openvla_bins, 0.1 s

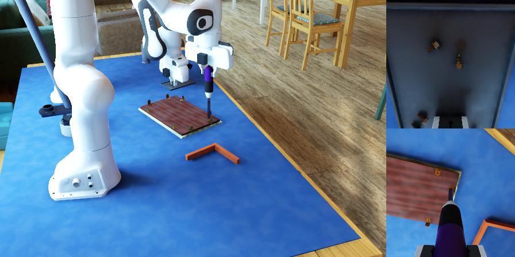R 59 -210 1470, 1 87 49, 78 30 -56, 31. L -94 -224 1934, 2 87 49, 60 38 -70, 2. Camera 758, -2 -87 -49

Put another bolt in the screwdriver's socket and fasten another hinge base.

128 128 128 128 128 128 1 128 128 128 128 128 128 0
